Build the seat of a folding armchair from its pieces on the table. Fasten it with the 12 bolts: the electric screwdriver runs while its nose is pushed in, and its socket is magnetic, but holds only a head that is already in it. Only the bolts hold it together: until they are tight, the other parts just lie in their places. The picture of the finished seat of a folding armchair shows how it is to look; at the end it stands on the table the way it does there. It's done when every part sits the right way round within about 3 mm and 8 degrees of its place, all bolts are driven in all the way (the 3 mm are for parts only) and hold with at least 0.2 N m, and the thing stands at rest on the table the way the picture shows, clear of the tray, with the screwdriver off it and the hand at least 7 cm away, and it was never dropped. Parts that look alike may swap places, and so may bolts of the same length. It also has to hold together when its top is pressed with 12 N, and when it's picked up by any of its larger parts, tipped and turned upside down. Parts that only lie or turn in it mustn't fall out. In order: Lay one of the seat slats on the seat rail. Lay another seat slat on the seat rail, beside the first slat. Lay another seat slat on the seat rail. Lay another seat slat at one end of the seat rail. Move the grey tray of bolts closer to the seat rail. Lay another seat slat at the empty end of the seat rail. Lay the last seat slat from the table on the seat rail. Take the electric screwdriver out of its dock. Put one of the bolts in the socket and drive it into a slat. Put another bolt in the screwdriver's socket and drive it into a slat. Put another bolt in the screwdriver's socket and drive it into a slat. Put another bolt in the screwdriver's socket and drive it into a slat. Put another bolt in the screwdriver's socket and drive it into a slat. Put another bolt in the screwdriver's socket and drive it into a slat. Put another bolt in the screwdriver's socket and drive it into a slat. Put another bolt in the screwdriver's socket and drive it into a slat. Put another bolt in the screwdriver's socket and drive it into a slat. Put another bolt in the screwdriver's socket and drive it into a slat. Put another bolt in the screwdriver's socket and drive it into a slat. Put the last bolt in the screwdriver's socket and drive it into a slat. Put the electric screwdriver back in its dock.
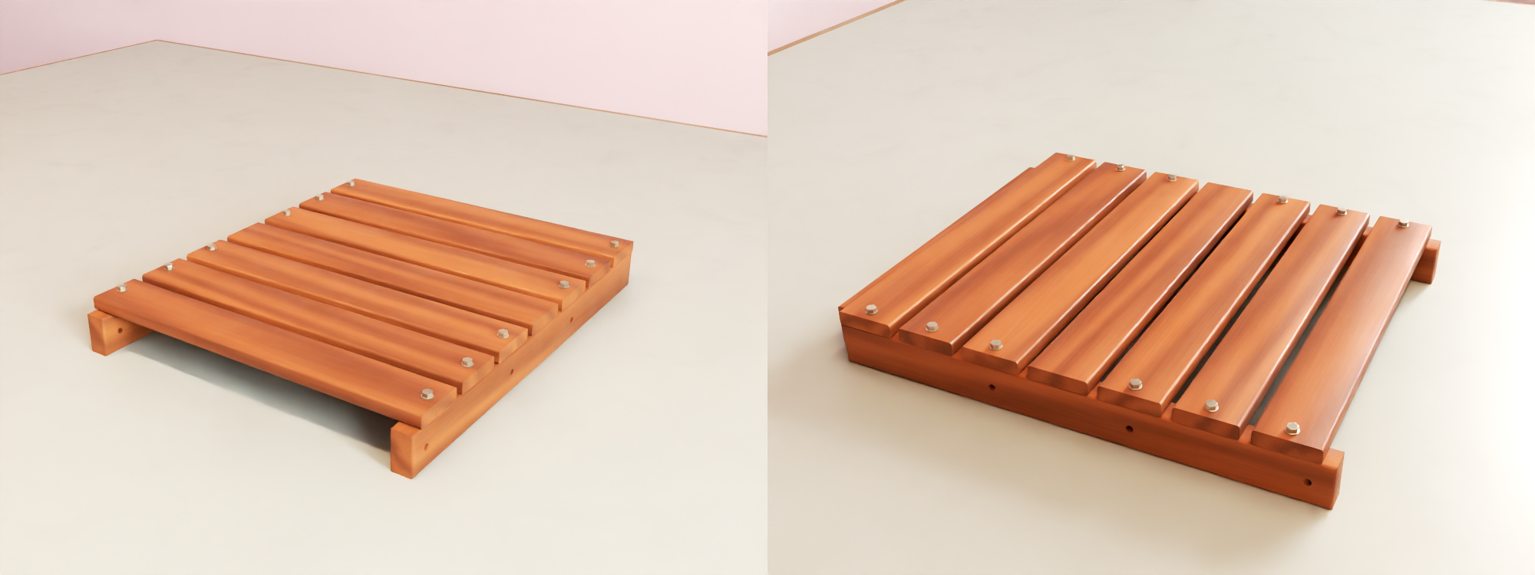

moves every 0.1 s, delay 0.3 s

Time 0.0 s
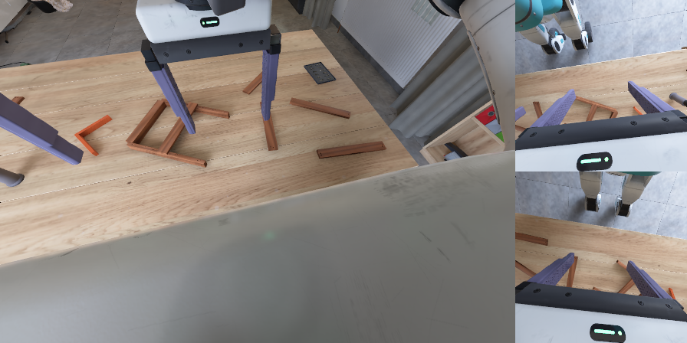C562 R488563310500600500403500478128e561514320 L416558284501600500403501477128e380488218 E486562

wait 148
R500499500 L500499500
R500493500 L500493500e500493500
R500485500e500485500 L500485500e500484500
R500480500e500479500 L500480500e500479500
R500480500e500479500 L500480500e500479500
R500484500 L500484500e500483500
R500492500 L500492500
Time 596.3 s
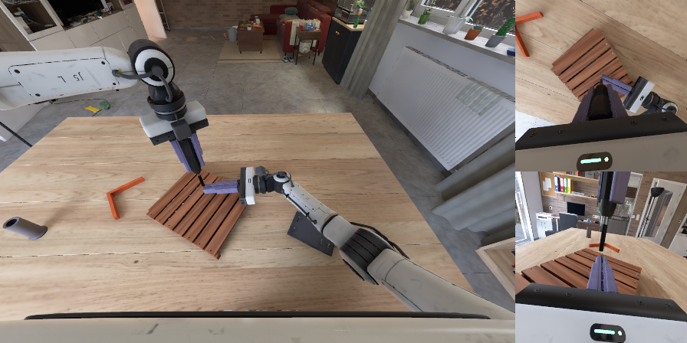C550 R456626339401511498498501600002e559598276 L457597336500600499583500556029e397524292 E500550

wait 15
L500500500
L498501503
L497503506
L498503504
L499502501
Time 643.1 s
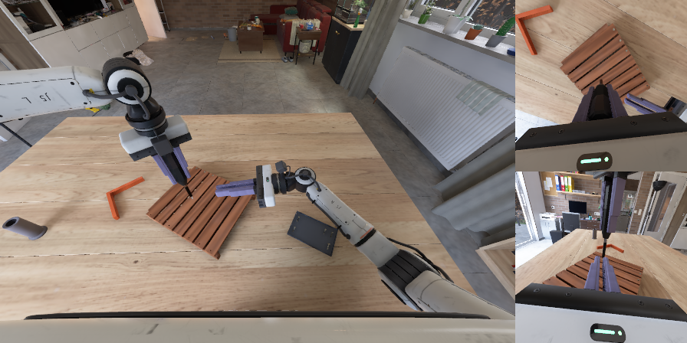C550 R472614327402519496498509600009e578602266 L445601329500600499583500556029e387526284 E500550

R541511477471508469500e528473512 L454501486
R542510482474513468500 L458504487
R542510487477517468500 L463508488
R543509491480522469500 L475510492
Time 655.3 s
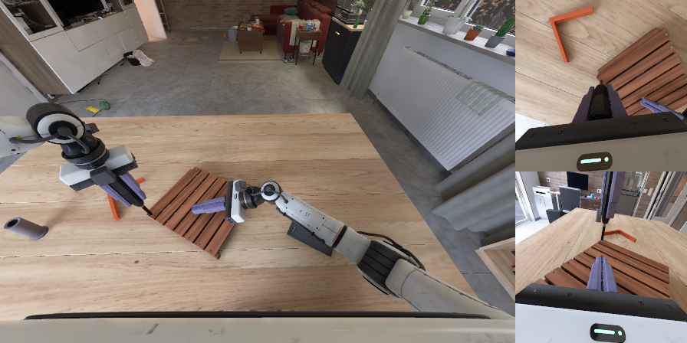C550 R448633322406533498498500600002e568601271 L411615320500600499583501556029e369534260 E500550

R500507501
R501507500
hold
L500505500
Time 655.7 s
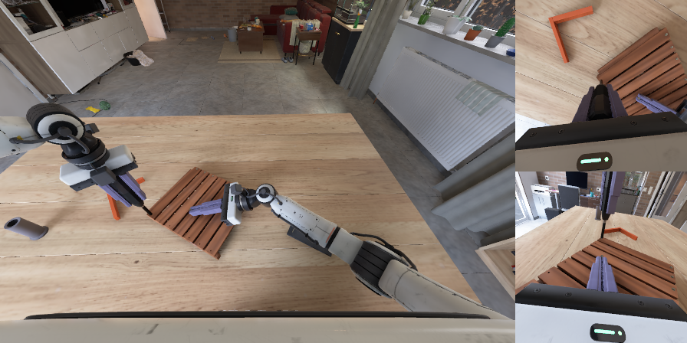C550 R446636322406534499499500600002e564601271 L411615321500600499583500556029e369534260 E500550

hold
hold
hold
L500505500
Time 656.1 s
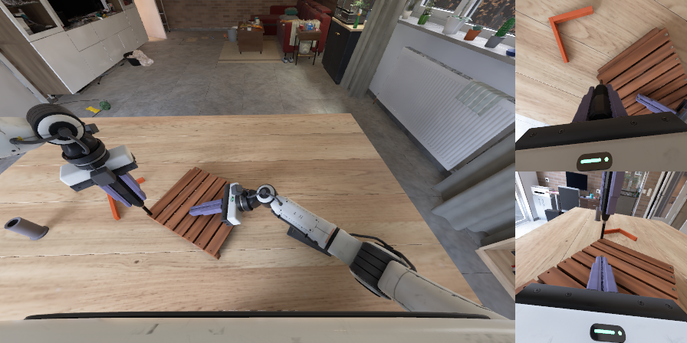C550 R446636322405532499499500600002e563602271 L411615321500600499583500556029e369535260 E500550

hold
hold
L499505500
L499505501
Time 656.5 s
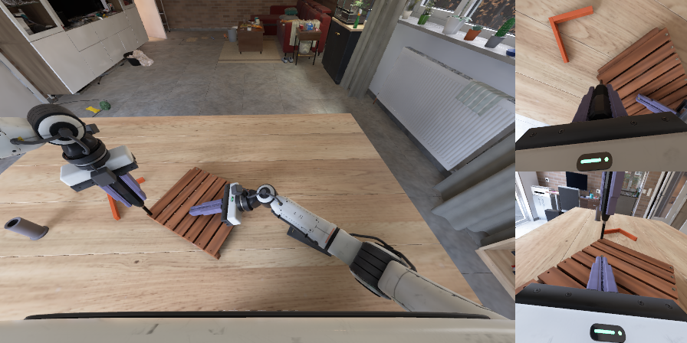C550 R446636322405532499499500600002e563602271 L411616321500600499583501556029e369535260 E500550

hold
hold
hold
L499505500
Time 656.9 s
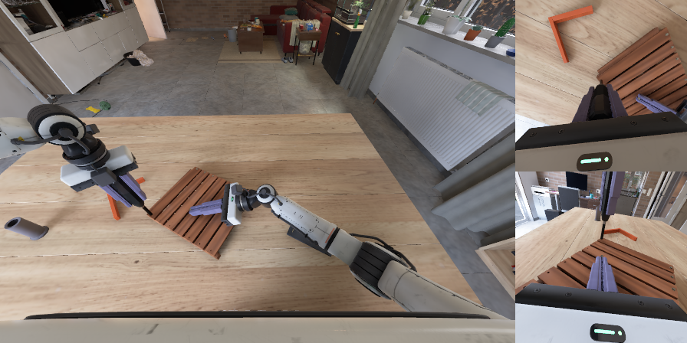C550 R446636322405532499499500600002e563602271 L411616321500600499583500556029e369535260 E500550

hold
hold
hold
hold
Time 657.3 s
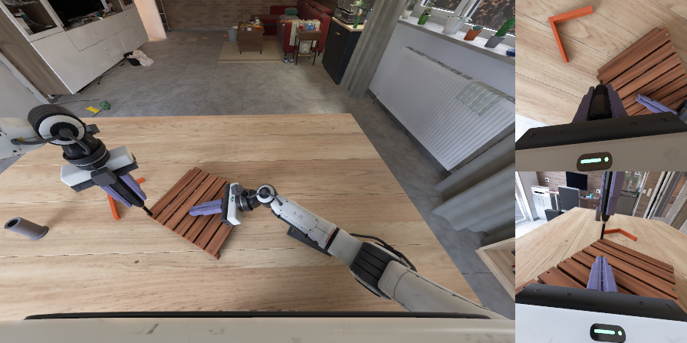C550 R446636322405532499499500600002e563602271 L411616321500600499583500556029e369535260 E500550

L499505500
hold
hold
L499505500
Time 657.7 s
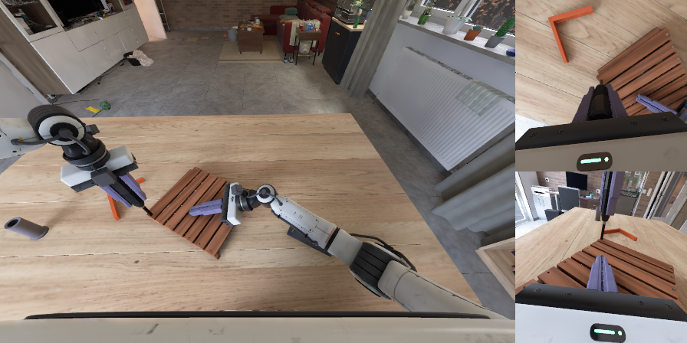C550 R446636322405532499499500600002e563602271 L411616321500600499583500556029e369535260 E500550

hold
hold
hold
hold
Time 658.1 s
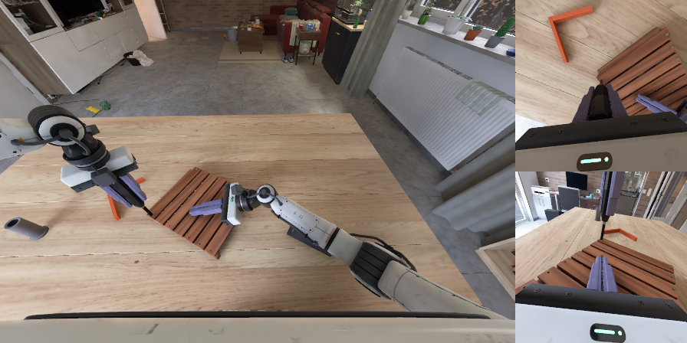C550 R446636322405532499499500600002e563602271 L411616321500600499583500556029e369535260 E500550

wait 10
L499504500
L499499500
L500494500
L500491500
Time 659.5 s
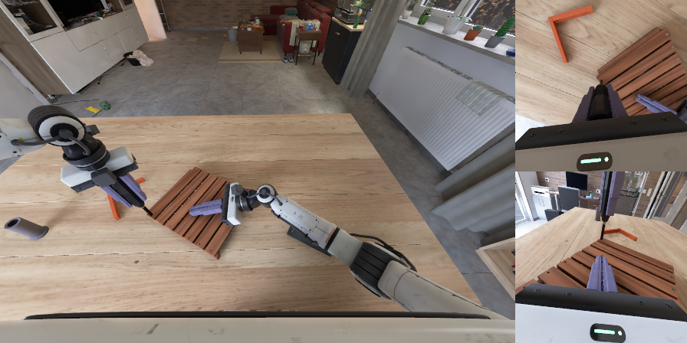C550 R446636322405532499499500600002e563602271 L411616321500600499583500556029e369535260 E500550

L503485501
L513483500
R501506500 L523481500
R501501500 L532476501e509488518
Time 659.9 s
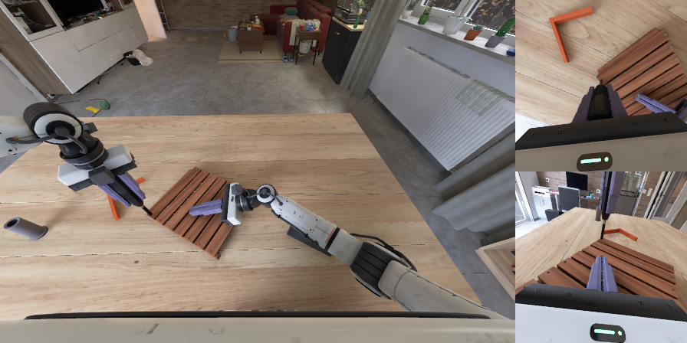C550 R446635322405532499499500600002e564602270 L411614320500600499583500556029e369534259 E500550

R501494500500500501500e503503501 L538473502
R502484500500500508500 L542473501e516485525
R503479500499500514500 L544477500
R502483499500500515500 L544486500
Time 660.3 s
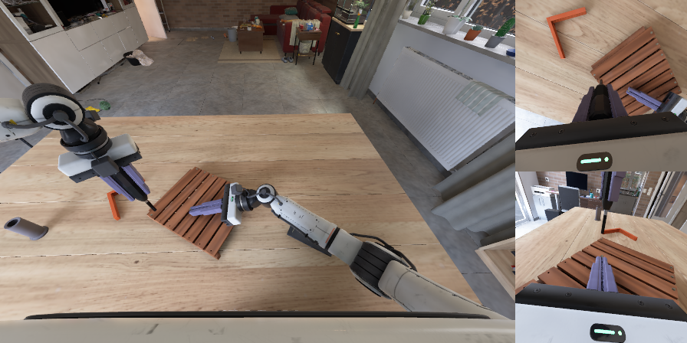C550 R446636322406533499499500600002e564602271 L420605320500600499583500556029e372531263 E500550

R501490499500500512500 L540497500
R501496500500500507500 L528504501
L517507500
L507504500
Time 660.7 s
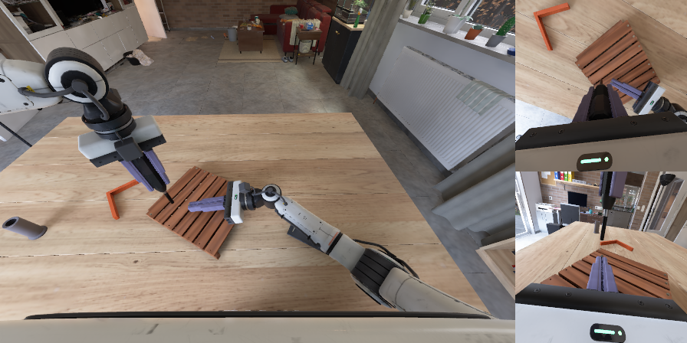C550 R447627322402517499499500600002e563604266 L439595320499600499583501556029e380524275 E500550

hold
hold
hold
hold
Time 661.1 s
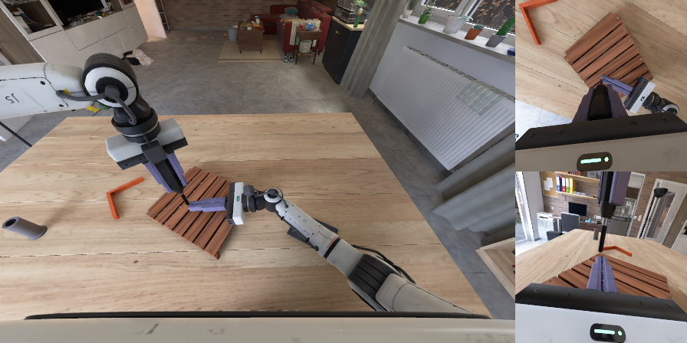C550 R447626322401511499499500600002e562605265 L448597320500600499583501556029e384524281 E500550

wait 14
L500500500
L500501503
L499502505
L499503503
R500499500 L500502501
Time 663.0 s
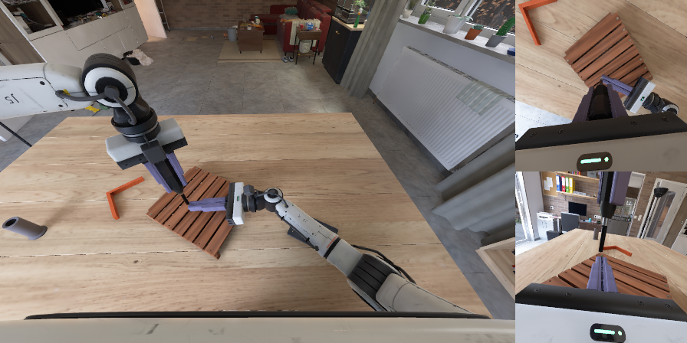C550 R447626322401511499499500600002e562605265 L448597320500600499583500556029e384524281 E500550

L500501500
R500500500 L500501500
L500501499
L500501499
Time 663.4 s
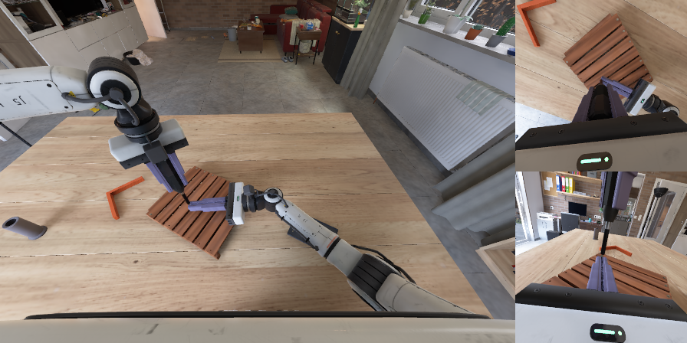C550 R447626322401511499499500600002e562605265 L448598322500600499583500556029e385525281 E500550

L500501500
L500501500
L500502500
L500502500500505500500
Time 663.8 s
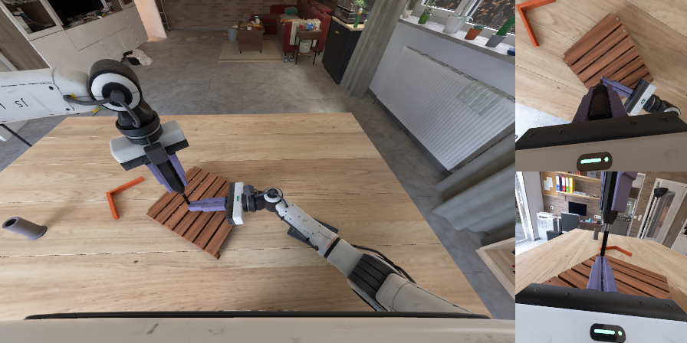C550 R447626322401511499499500600002e562605265 L448599321500600499583501556029e385525281 E500550

L500501500500521500500
L501501500500537500500e501499501
L501502500500544500500
L501502500500545500500
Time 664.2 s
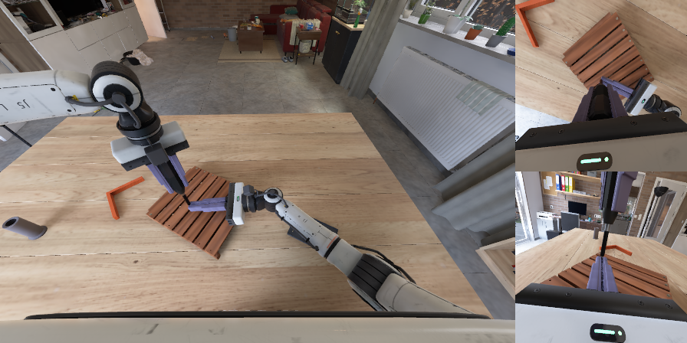C550 R448627322401512499499500600002e562605265 L448600322500600499584500553029e385526281 E500550

L501502499501545500500
L501501499501545500500
L501501499500545500500e500500500
L501502500499545500500
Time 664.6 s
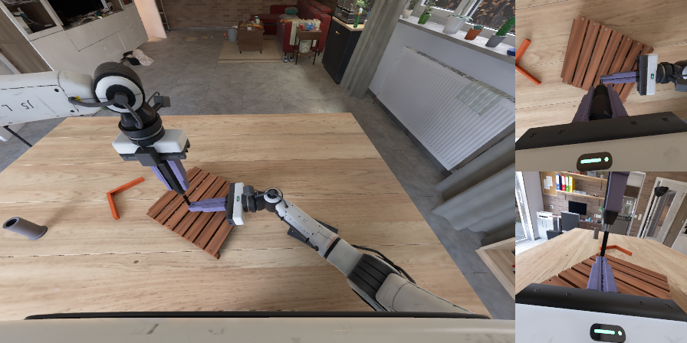C550 R448627322401512499499500600001e562605265 L448600322500600499600500502029e385526282 E500550

L501502499500545500500
L501502499500545499500
L500502499500543499500e499501499
L500501499500537500500
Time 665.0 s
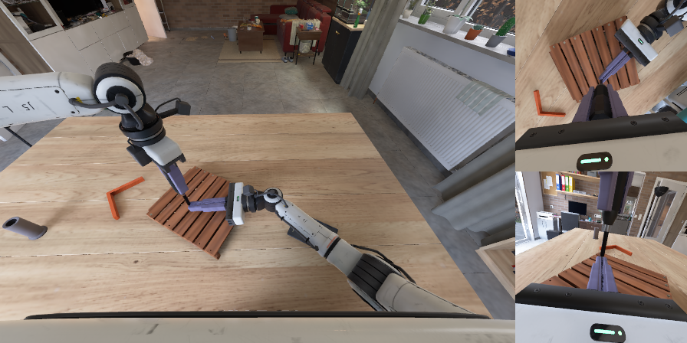C550 R447627322401512499499500600001e562605265 L449600321499600499572500431029e385527282 E500550

hold
L501501500500501500500
L500501500500494500500
L500501500500493500500
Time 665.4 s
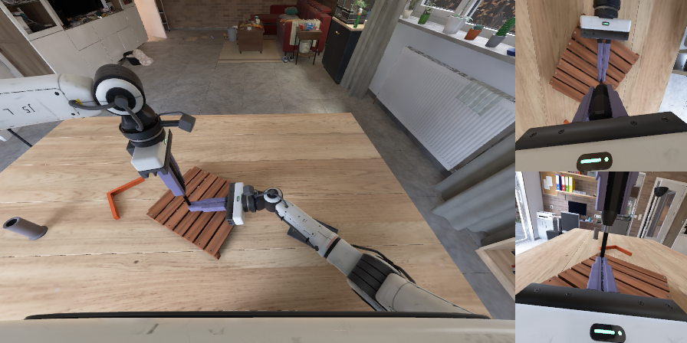C550 R447627322401512499499500600002e562605265 L449600321499600500517500401029e385528282 E500550

L500501500500493500500
L500501500500493500500
L500501500500493500500
L500501500500493500500
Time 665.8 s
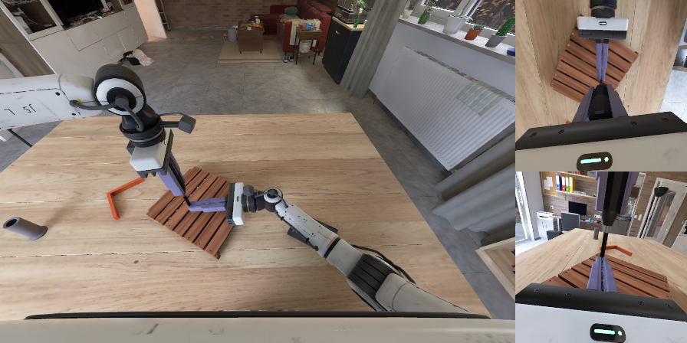C550 R447627322401512499499500600002e562605265 L449601321499600500520500402029e385528282 E500550

hold
hold
hold
hold
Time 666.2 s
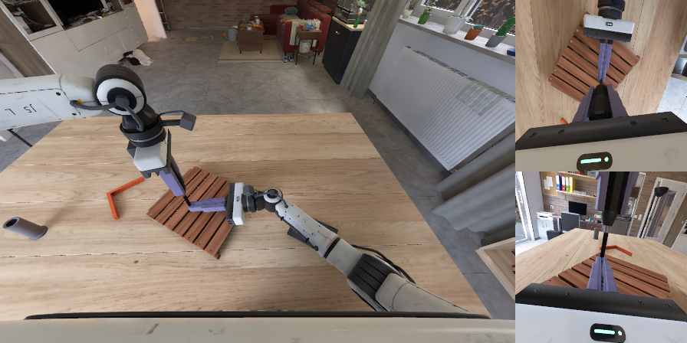C550 R447627322401512499499500600001e562605265 L449601321499600500530500405029e385528282 E500550

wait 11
R500499500500500500515
R500499500500500500508
hold
hold
hold
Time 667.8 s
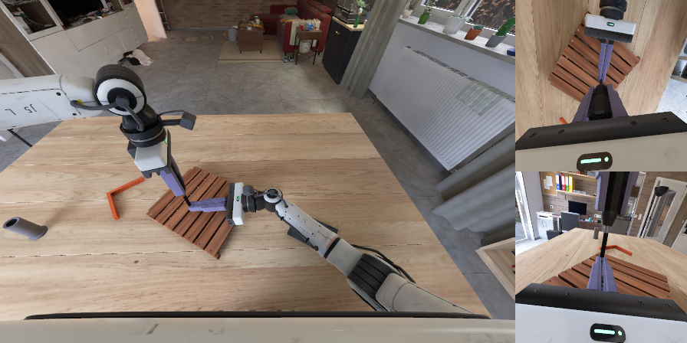C550 R447627322401512499499500600001e562605265 L449601321499600500531500405029e385528282 E500550

hold
hold
hold
hold
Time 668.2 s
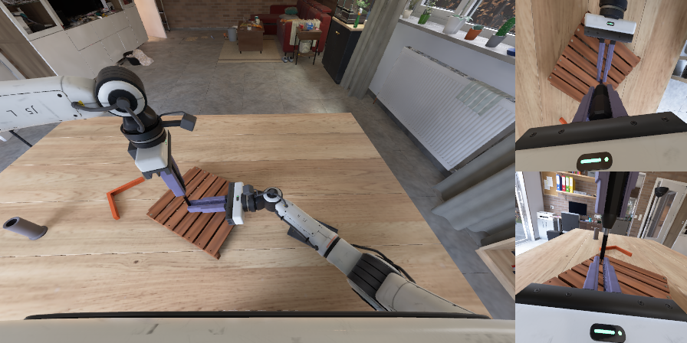C550 R447626322401512499499500600010e562605265 L449601321499600500531500405029e385528282 E500550

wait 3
R504500500
R510499500
R518495500
R525487500
R529478498499499500500 L497499499
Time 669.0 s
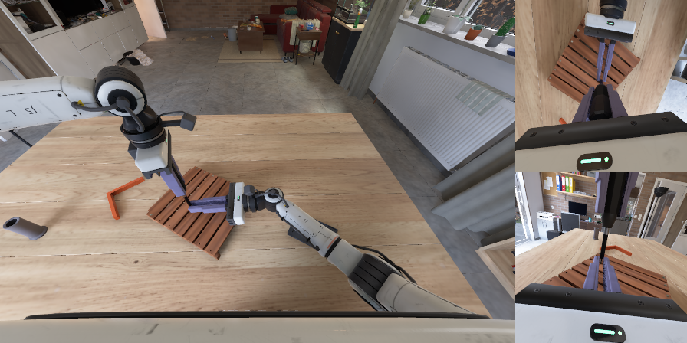C550 R449626322401512499499500600010e562605265 L449601321500600500531500405029e385528282 E500550

R531469494498499500500 L490499497
R531470486491497495500 L480500495
R528480477480494488500 L470502492
R525492474471493481500e530476522 L463502490
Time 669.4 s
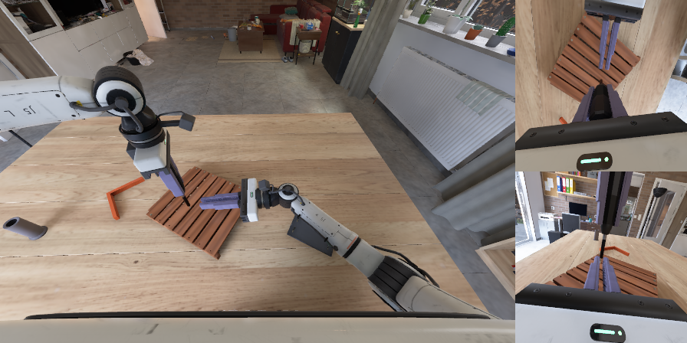C550 R458621322401512499499501600008e572605263 L448601321499600500531500405029e384528282 E500550

R523501474466494476500 L458501490
R523507478466498473500 L459503490
R526510482469504470500 L465507491
R529511486472509467500 L477512494
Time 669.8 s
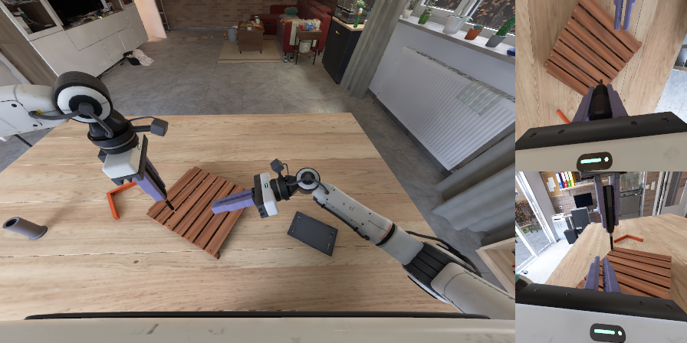C550 R472612311406530484495535594008e589597268 L433602317500600500531500405029e376530272 E500550

R530511491475514466500 L490514498
R530510495479518466500 L497511500e500499499
R531509497483523467500
R531506500487527468500
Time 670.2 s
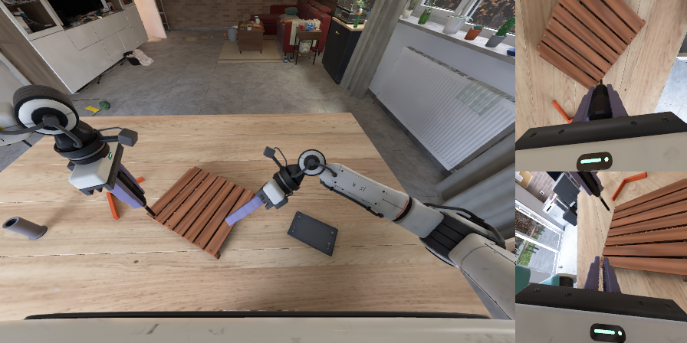C550 R484617304425559471529569567008e596584279 L420606314500600500531500405029e370533260 E500550

R530504503490529469500
R530502505493532471500
R530499506496535473500
R530498508499537475500
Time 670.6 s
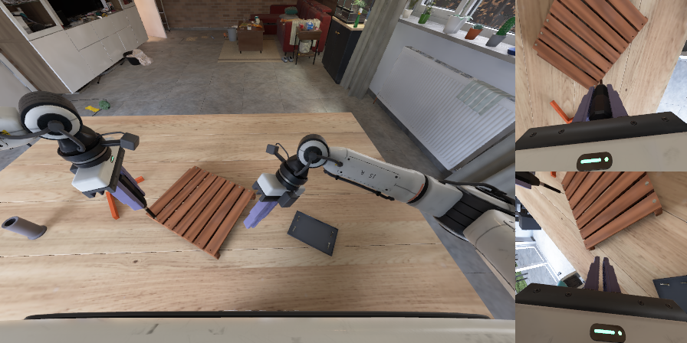C550 R497619302448581475573558535008e598573286 L420608314499600500531500405029e370532260 E500550

R530499509502538477500
R533507507503535480500
R536521505503529483500
R535532501503520488500
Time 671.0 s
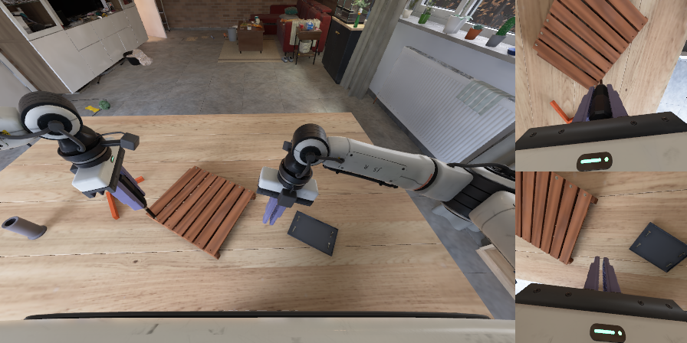C550 R512619305479597491596518478008e597564291 L420608314499600500531500405029e370532260 E500550

R528536497502510494500
R519532496
R512524497
R507514498
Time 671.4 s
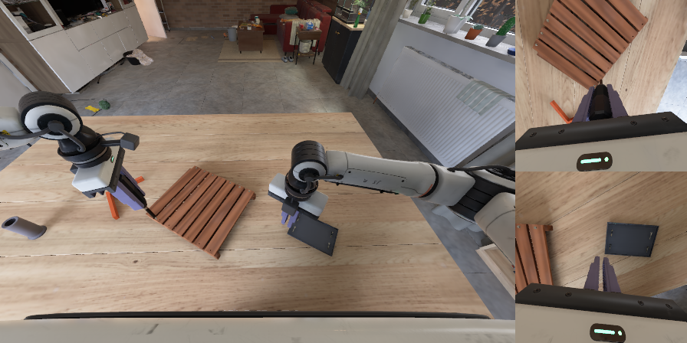C550 R526627306499600500583501445008e599564290 L420608314499600500531500405029e370532259 E500550

R503505500500500500500
hold
hold
hold
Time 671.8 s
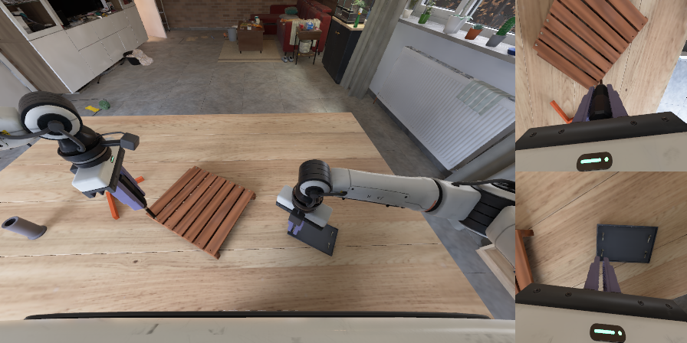C550 R532638305500600500582500443008e603568285 L420608314499600500531500405029e370532260 E500550

hold
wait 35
R501503501501500503500 L502500500
R502506503504499506503 L505501501
R503508504505499507500 L505501501
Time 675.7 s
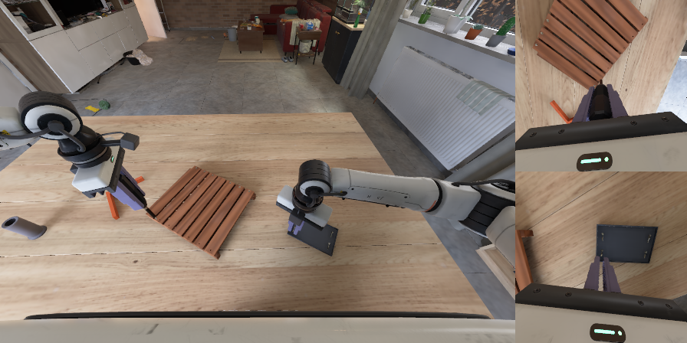C550 R532638305500600500582500442008e603568285 L420608314499600500531500405029e370532260 E500550

R503508504505499507500 L502501501
R501507502503499505500 L500501500
R500505501 L500501500
R500504500 L500501500
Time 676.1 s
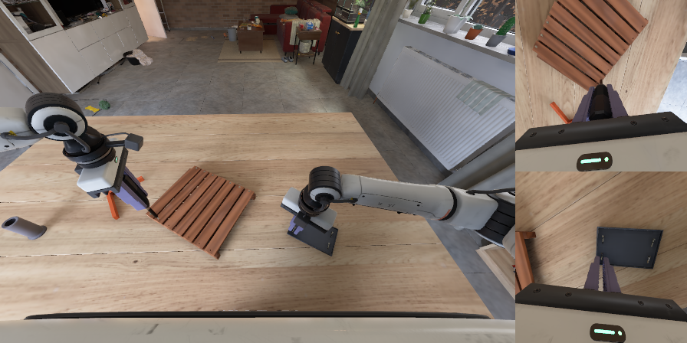C550 R533641306492600505582509444010e608569281 L421608315499600500531500405029e370532261 E500550

R500503500 L500501500
R501503500
R500502500 L499500500
R500501500 L499501500
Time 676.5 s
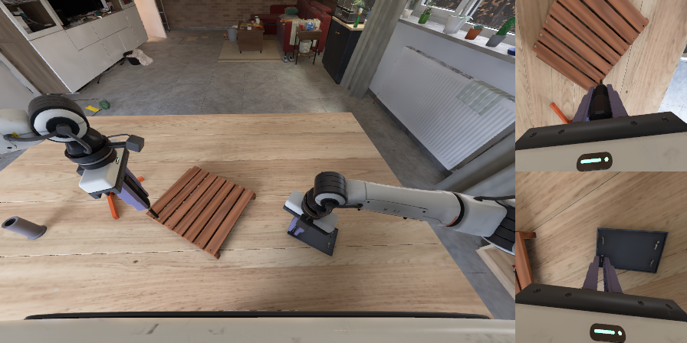C550 R533643306489599507582513444011e611569278 L421609315499600500531500405029e370533261 E500550

R500501499 L500501500
R501501499
R502500498 L500500500
R502500498 L500501499
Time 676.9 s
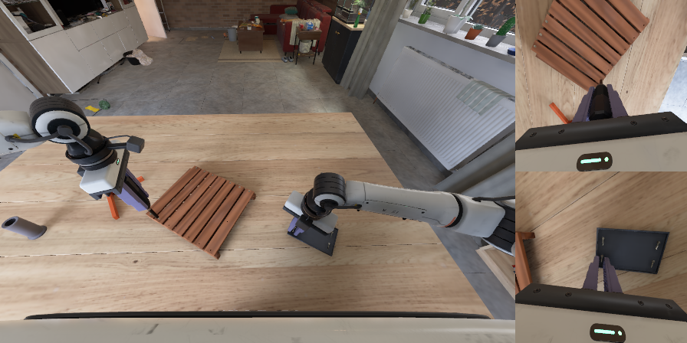C550 R533644306489599507582513444011e610570278 L421610315499600500531500405029e370533261 E500550

R502501498 L500501499
L500501500
R502500499 L500501500
R502501499499500498500 L500501500
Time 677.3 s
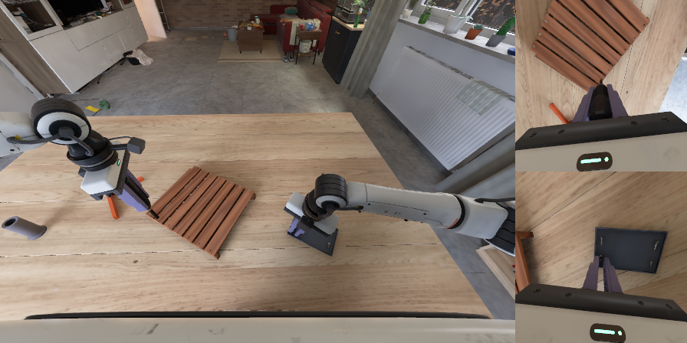C550 R534644306489599507582513444011e611570278 L421611315499600500531500405029e370533261 E500550

R501501499497500495500
R500501499495500493500
R500501500495500493500
R501501500497500495500
